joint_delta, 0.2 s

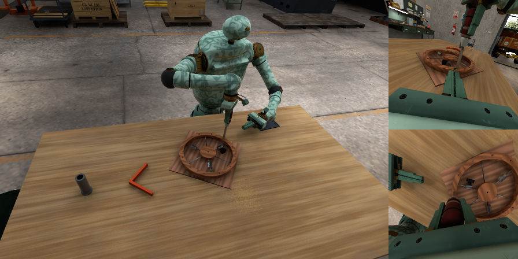R joints 120 56 -97 116 -115 105 -6, 489 -243 946, 9 6 -99, 53 -85 0, 35. L joints 55 21 -64 90 -70 34 -84, 502 -111 844, 7 -99 -9, -100 -7 0, 2. Torso joints 210. Base. Camera 1128 -873 1631, -62 41 -66, 50 86 6

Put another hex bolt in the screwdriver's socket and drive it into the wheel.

R501500500500500501500490 L499500500500500501499498
